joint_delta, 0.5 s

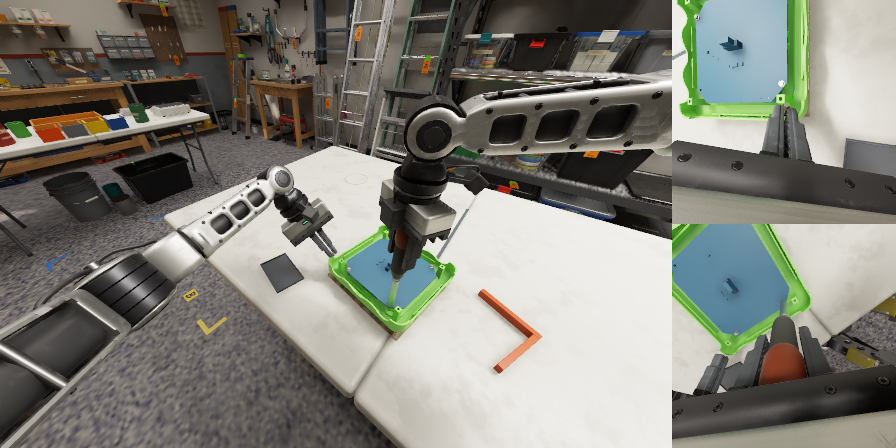R joints 116 42 -109 115 107 -81 143, 386 -150 201, 0 -1 -100, -97 -26 0, 35. L joints 65 7 -57 56 84 -86 56, 521 -36 90, -18 -53 -83, -32 83 -46, 3. Torso joints 357. Base. Head -6 38. Camera 125 -9 483, 78 -8 -62, -10 -99 0

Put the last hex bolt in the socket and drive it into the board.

R496501497502495505501466 L470453547458521532838502 B500500500 E500500
